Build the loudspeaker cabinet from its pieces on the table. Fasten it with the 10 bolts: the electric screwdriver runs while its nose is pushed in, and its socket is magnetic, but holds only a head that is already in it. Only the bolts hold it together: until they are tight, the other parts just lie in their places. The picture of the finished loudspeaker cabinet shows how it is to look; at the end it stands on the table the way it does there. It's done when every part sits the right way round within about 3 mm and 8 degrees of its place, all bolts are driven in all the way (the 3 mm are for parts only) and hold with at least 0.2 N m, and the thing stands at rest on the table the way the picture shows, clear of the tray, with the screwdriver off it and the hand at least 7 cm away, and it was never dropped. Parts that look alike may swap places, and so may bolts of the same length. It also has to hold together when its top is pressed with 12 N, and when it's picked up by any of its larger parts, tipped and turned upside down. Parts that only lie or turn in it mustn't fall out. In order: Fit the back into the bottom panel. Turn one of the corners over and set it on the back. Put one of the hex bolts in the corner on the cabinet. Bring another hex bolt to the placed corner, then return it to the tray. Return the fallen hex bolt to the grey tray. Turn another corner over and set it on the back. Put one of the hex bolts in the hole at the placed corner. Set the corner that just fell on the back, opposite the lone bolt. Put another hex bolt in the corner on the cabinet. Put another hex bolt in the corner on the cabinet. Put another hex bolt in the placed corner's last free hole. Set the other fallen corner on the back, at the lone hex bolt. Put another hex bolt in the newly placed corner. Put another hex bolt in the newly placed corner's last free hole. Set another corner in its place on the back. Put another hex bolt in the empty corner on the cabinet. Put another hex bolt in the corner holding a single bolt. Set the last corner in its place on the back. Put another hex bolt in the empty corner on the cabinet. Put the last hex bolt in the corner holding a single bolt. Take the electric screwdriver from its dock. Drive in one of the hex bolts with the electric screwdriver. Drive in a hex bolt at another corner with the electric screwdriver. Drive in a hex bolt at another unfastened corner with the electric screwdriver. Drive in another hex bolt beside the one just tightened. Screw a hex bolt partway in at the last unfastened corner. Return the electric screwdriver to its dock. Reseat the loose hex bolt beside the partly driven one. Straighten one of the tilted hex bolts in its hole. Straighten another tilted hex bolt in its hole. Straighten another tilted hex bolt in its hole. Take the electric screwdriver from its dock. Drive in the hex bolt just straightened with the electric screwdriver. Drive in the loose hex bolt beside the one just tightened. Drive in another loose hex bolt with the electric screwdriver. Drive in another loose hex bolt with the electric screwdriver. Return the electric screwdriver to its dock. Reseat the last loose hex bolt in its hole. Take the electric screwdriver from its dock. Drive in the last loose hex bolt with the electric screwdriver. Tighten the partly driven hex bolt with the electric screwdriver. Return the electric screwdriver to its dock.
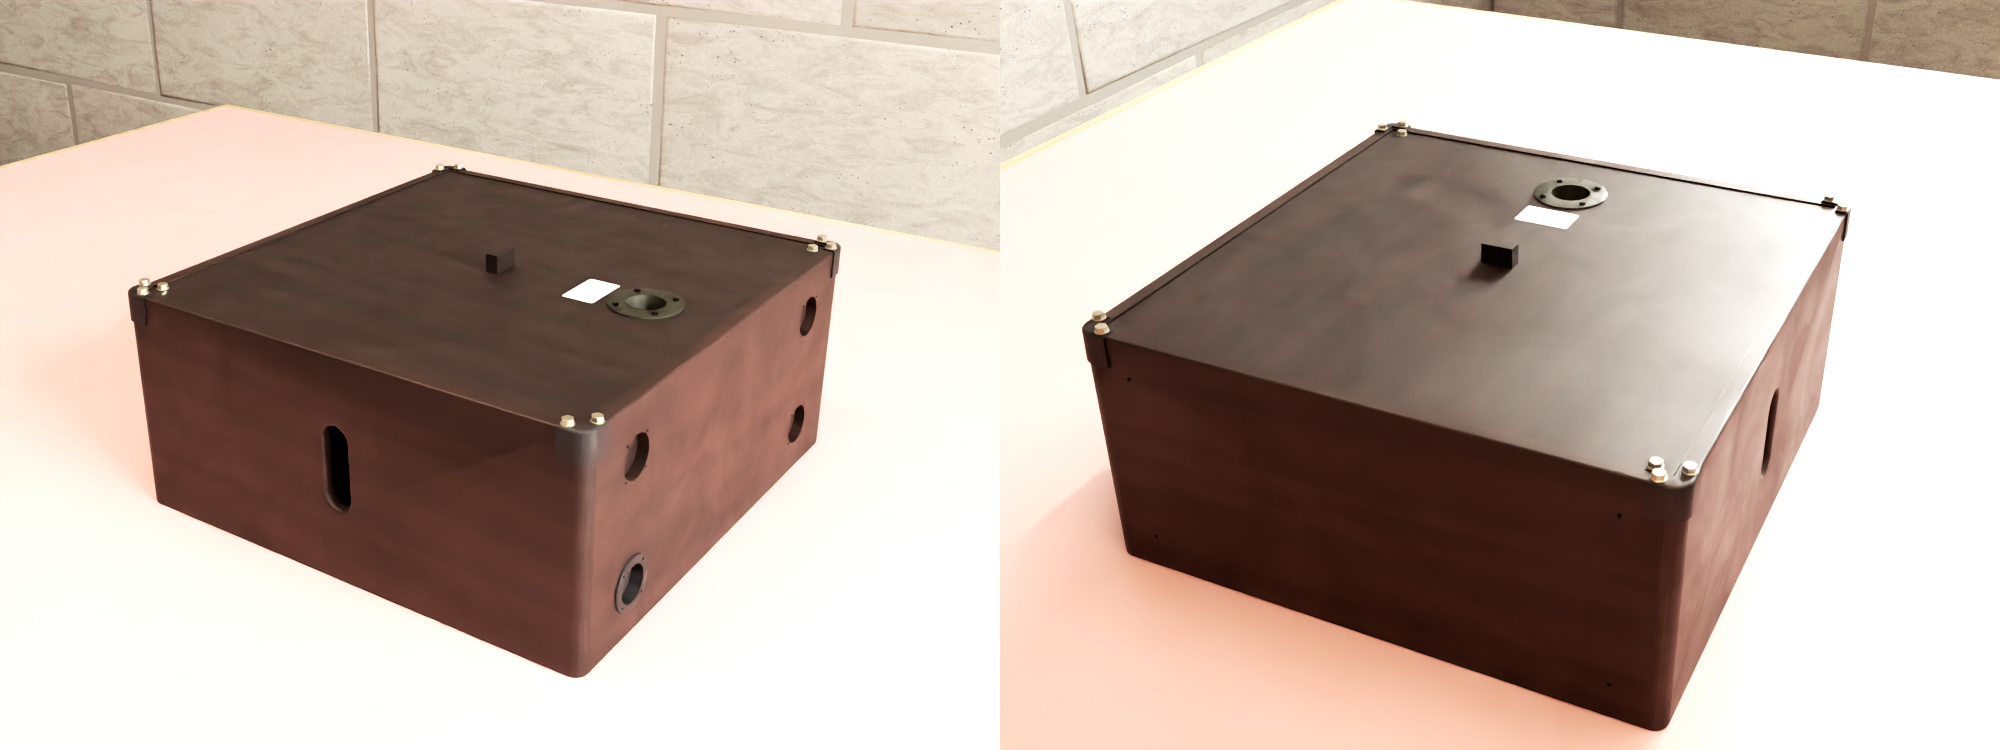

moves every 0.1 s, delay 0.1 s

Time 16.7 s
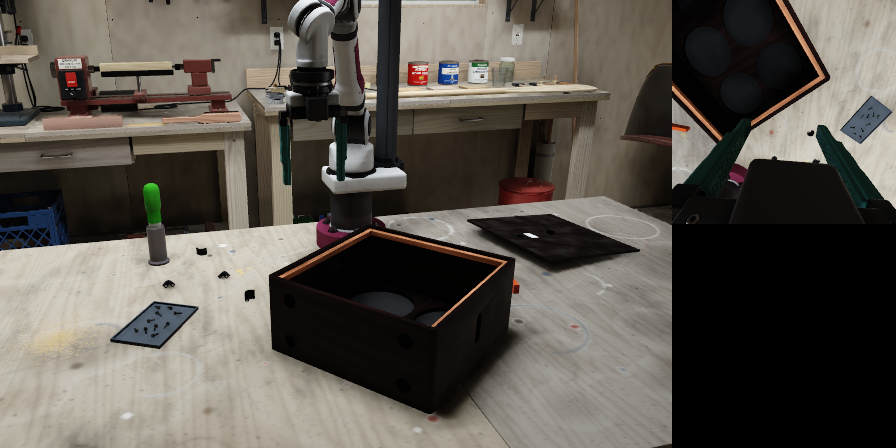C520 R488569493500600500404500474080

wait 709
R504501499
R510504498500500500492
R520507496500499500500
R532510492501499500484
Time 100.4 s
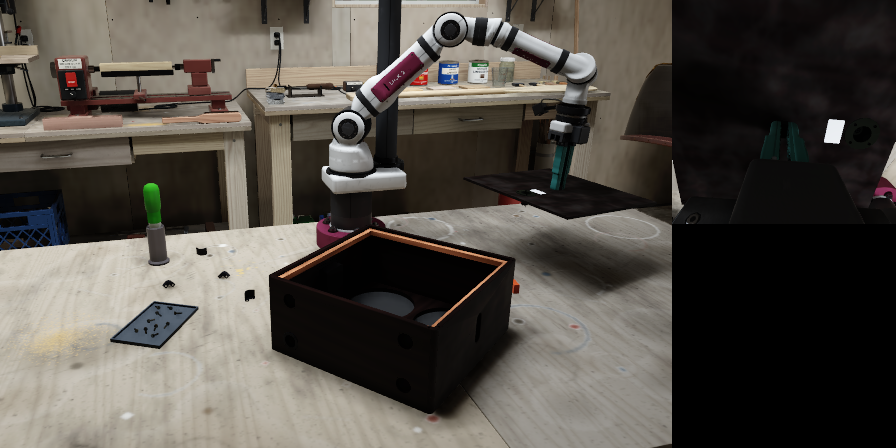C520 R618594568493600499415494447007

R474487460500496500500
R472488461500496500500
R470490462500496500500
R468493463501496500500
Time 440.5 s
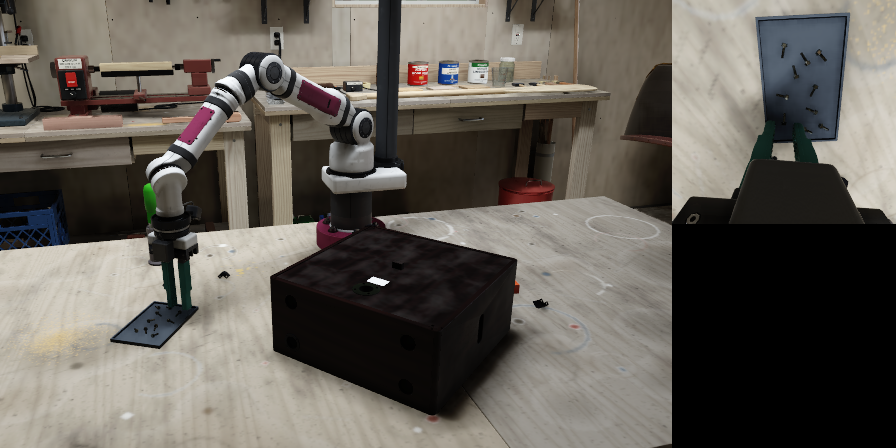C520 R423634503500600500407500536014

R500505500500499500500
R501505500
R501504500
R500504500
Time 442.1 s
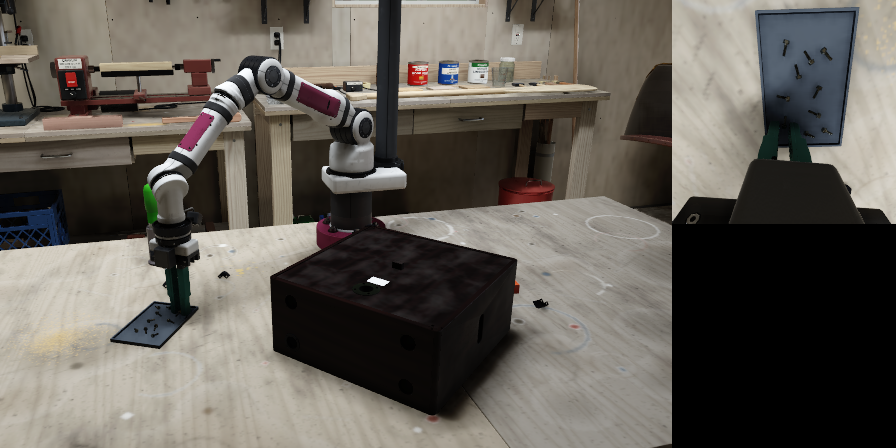C520 R423637504500600500406500535011

R501499501
hold
hold
R500501500
R500502500
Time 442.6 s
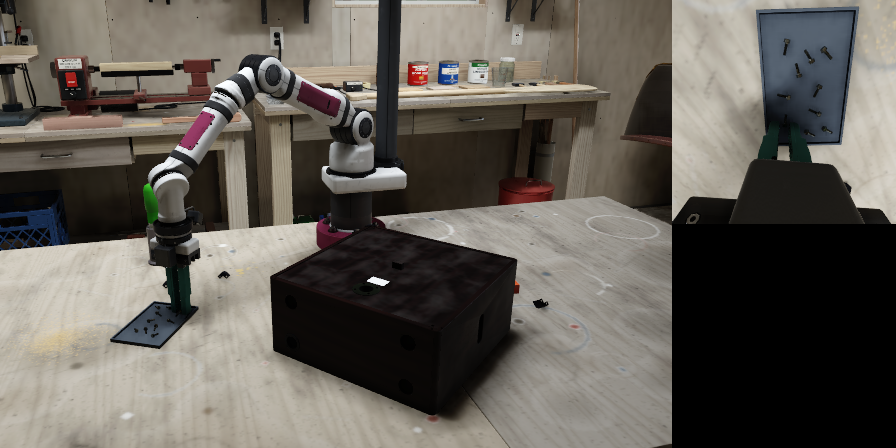C520 R423636504500600500406500535011

R500502500
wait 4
R500501500500500500489
hold
hold
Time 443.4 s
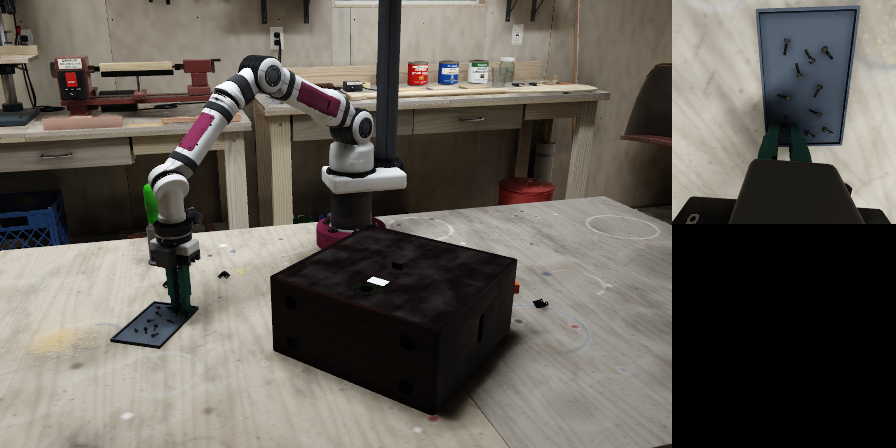C520 R423637504500600500406500535011

hold
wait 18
R500499501
R500496501
R500491500
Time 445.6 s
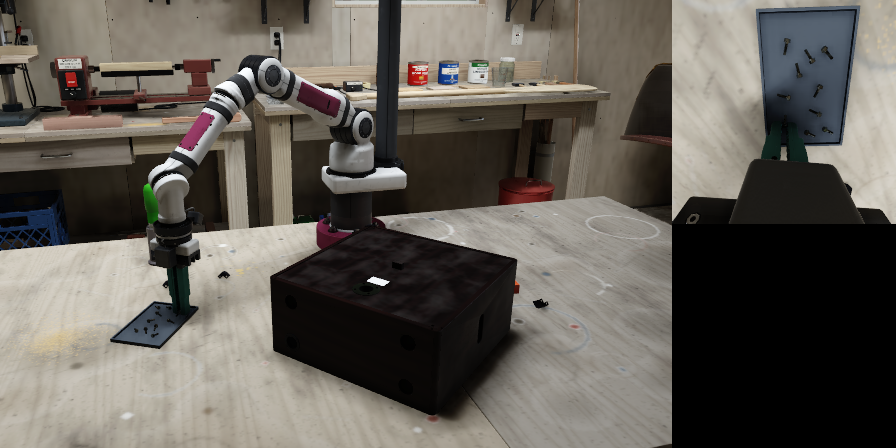C520 R423637504500600500406500535006

R500487500
R501481500499500499500
R503476500498502499500
R511470500497505497500
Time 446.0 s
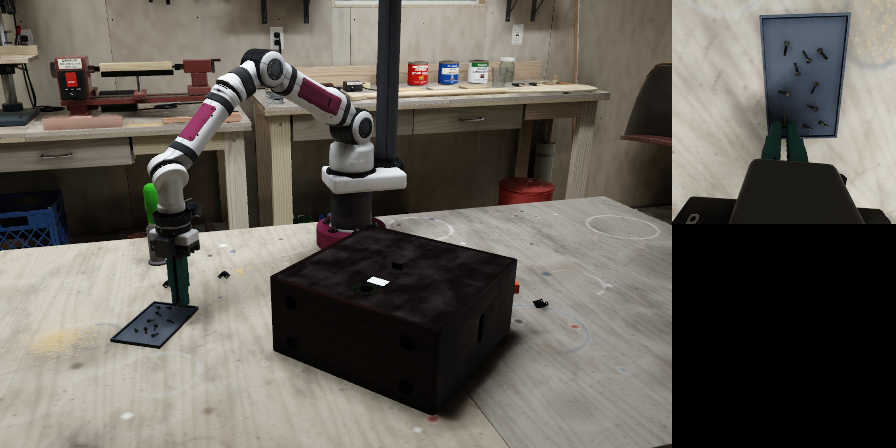C520 R423631504500600500406500535006

R519464501495508496500
R528464501492512493500
R536467501490515489500
R544472501489518485500
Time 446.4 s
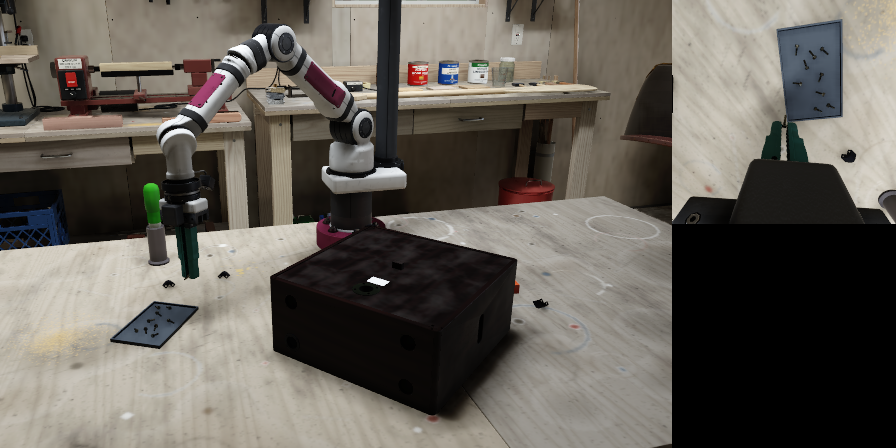C520 R431616504505599491411508546006

R549478502489520482500
R551482505491521478500
R551483508492521475500
R552483510495520473500
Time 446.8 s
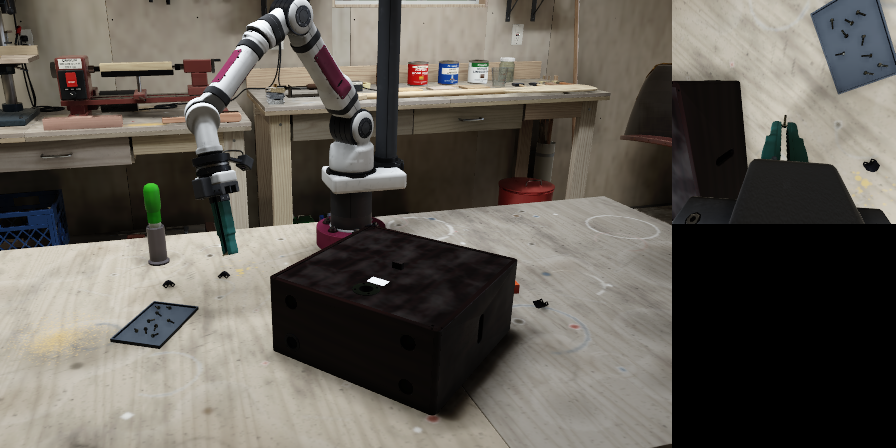C520 R451606505522593472433536565006

R554484511498518470500
R553486513501517468500
R553488514503516466500
R553489516506513465500
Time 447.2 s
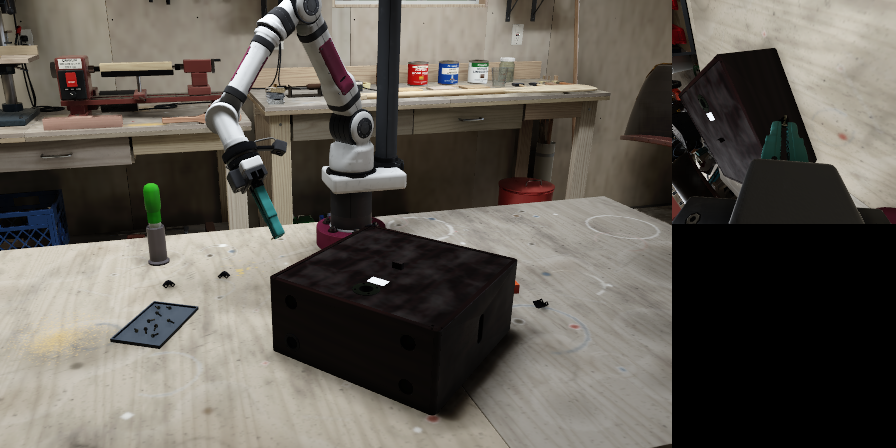C520 R473599510547577458475558577006

R551489518510511465500
R548491519513508465500
R545492521515505465500
R541496522517503466500
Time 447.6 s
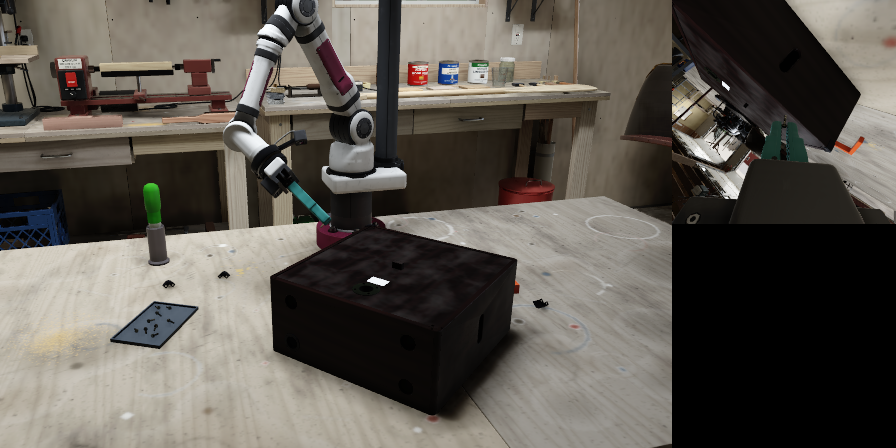C520 R495595518572553455518548586006

R539501521519501467500
R533506518517500473500
R525510515514499480500
R516510510509499487500
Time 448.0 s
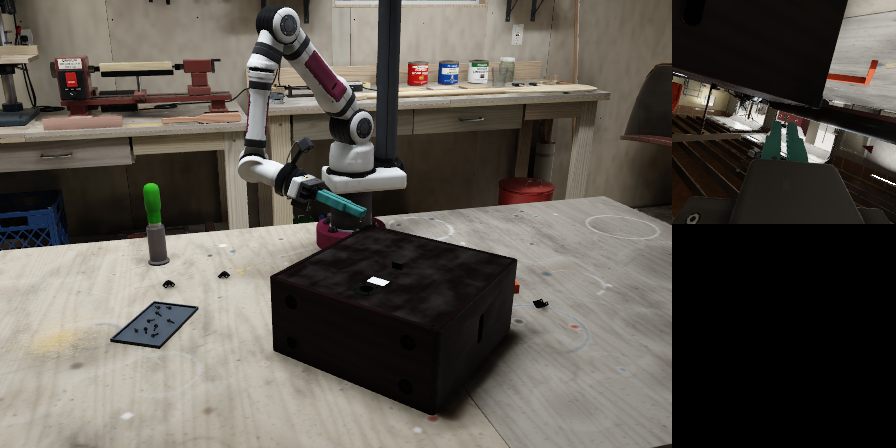C520 R512595526589526462535513593006

R508507505505499494500
R503503501502499498500
hold
hold
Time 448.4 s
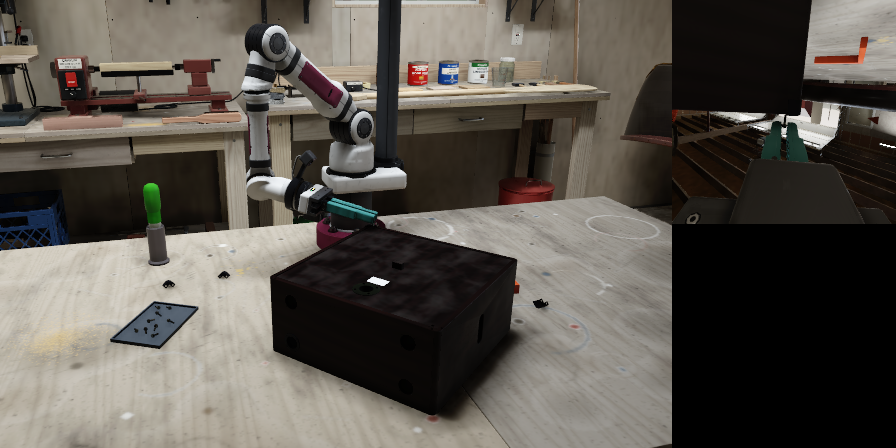C520 R516598529592518466535500594006

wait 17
R500501500
R500502499499500501500
R499502499498500501500
R499502499
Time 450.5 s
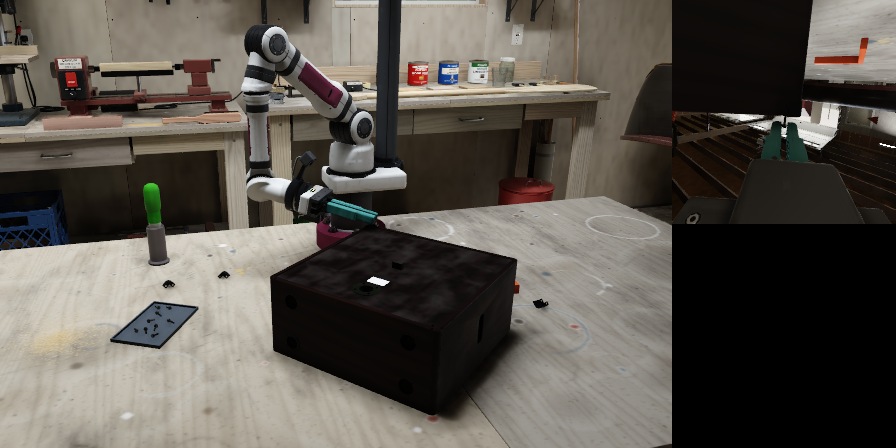C520 R516598529592518466535501594006

hold
R500501500
R500501501
R500501500
